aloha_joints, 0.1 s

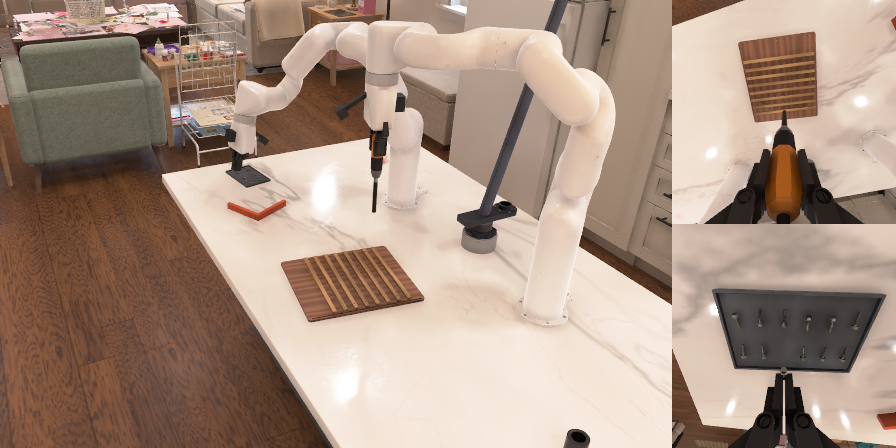R joints -43 28 -2 112 20 33 108, 480 -719 817, 22 2 -97, -19 98 -2, 2. L joints 51 -5 -5 97 -1 88 31, 370 10 1146, 0 1 -100, -26 -96 -1, 27. Camera 1141 1253 1740, -41 -77 -49, -89 46 2
[0.896, -0.092, -0.086, 1.691, -0.011, 1.544, 0.545, 0.30, -0.750, 0.490, -0.039, 1.949, 0.350, 0.584, 1.881, 0.02]

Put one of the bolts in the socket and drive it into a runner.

[0.896, -0.093, -0.086, 1.689, -0.011, 1.545, 0.545, 0.01, -0.741, 0.437, -0.054, 1.943, 0.333, 0.645, 1.892, 0.01]
